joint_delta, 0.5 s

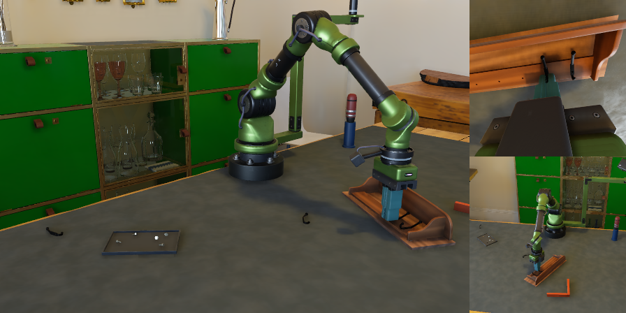R joints 10 41 6 90 -21 57 -80, 475 -52 30, 1 0 -100, 89 -46 1, 4. Camera 920 -933 443, -71 65 -29, 68 74 0

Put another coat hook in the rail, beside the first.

R503503502495500507495524
